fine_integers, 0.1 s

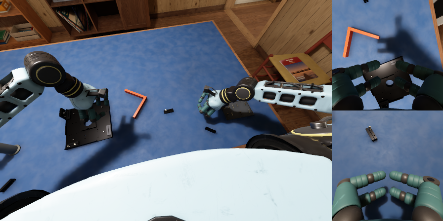R 367 -242 803, 26 47 -85, 87 -49 0, 5, tips 19 -11 110, 19 11 109, -19 11 109, -19 -11 109. L 383 175 910, -7 -20 -98, -94 33 0, 26, tips 19 21 109, 19 -21 109, -19 -21 109, -19 21 109. Base. Camera 113 -15 1359, 43 -10 -90, -22 -97 0
36689,-24243,80309,-23948,-14000,-6910,532,1858,-1070,10959,1857,1082,10873,-1857,1082,10879,-1857,-1114,10890,38268,17491,90983,17136,-24168,1794,2584,1855,2109,10909,1857,-2095,10914,-1857,-2101,10935,-1857,2114,10906,0,0,0

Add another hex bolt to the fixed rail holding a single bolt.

34695,-30333,80246,-27631,-9682,-6265,643,1858,-1085,10972,1857,1101,10925,-1857,1103,10931,-1857,-1155,10918,38304,17525,90971,17138,-24174,1794,2538,1856,2112,10904,1857,-2101,10904,-1857,-2108,10926,-1857,2075,10895,-3,7,0
